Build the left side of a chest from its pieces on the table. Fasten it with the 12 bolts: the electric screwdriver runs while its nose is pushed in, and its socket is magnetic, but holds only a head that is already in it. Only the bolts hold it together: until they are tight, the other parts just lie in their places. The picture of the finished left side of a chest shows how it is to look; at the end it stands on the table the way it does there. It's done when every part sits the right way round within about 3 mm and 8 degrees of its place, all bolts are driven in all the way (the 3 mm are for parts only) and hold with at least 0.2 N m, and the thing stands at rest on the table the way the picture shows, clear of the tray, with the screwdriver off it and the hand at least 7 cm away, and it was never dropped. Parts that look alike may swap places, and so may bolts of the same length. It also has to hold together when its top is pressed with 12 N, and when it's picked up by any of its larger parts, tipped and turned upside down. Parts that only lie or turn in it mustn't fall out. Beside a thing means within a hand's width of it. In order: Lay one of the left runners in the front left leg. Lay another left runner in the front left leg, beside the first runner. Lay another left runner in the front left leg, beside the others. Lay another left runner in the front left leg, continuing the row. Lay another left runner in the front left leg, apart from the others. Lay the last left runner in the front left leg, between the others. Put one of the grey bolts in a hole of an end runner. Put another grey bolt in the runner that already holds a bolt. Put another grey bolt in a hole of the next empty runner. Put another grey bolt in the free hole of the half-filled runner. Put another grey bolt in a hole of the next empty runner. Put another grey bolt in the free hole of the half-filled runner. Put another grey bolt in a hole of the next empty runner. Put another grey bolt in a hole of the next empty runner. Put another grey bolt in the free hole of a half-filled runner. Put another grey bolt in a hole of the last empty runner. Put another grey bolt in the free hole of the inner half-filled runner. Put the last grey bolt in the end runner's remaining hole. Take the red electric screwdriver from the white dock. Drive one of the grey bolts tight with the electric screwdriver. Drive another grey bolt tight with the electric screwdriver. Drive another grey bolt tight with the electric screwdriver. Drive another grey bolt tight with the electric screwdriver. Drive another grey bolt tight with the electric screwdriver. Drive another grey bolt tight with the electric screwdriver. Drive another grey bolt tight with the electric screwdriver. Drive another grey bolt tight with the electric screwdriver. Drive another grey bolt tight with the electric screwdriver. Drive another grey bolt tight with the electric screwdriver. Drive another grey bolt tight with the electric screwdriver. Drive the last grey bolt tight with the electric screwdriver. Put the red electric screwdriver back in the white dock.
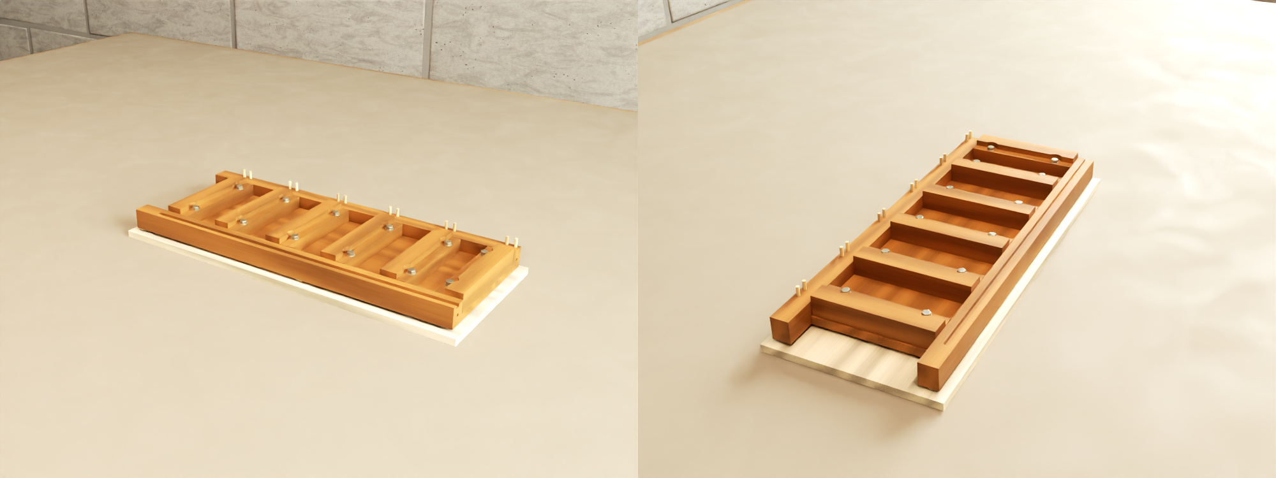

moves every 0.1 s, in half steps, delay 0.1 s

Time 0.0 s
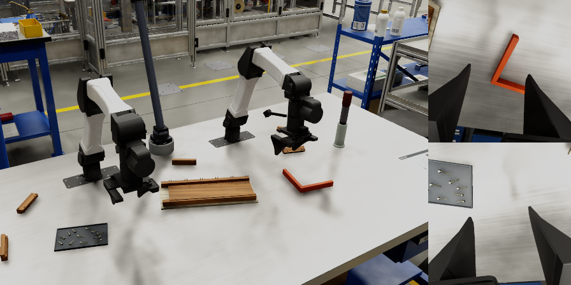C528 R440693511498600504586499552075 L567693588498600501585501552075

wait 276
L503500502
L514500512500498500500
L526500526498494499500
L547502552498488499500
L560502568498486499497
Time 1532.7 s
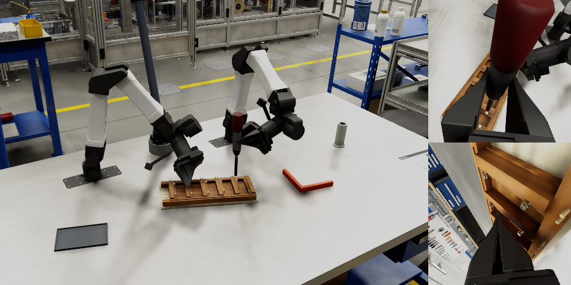C528 R482713552545562436474578558000 L523674564417539460452488587029

L502488497
L502486497491498508500
L502486497
L502484497
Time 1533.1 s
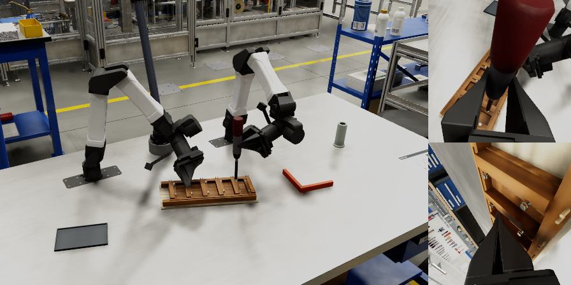C528 R482713552545562436474578558000 L523677564417539460452488587029

L504482497493500508500
L506482497
L507480495493498508500
L509480496
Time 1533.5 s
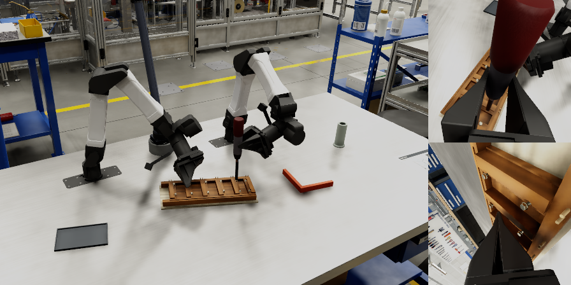C528 R482713552545562436474578558000 L524677565417539460452488587029

L509480496493498505500
L511480497
hold
L507480499
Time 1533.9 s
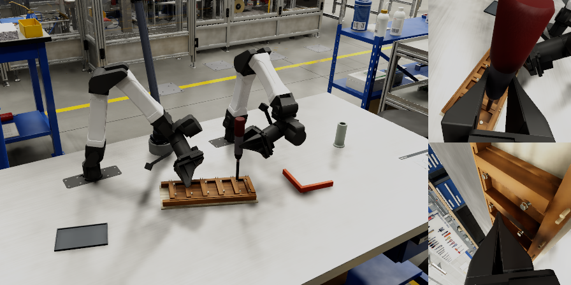C528 R482713552545562436474578558000 L525677565417538460452488587029

L498480499
L493480501
L493480501493500505500
L491480500
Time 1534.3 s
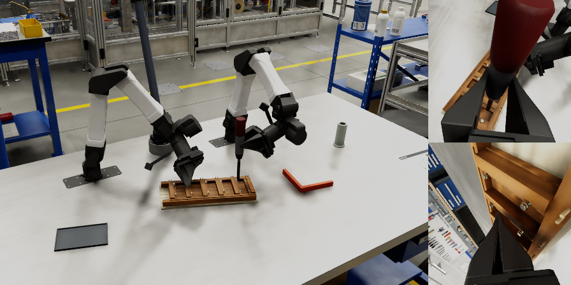C528 R482713552545562436474578558000 L524677565417538459452489587029

L489480499
L490480497
L490480497
L490482497
